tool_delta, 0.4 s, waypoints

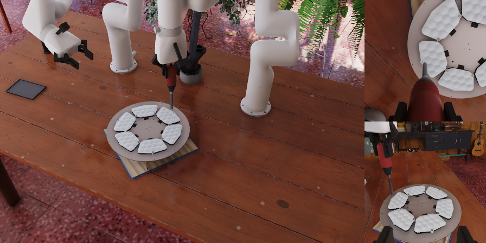R -370 749 1084, 78 26 -57, -59 0 -81, 62. L -42 741 1008, -1 100 0, -92 -2 -40, 36. Camera 1015, 0 70 71, 100 0 0

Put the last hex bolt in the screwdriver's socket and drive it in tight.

R500500500500500500500 L499495507501500500464
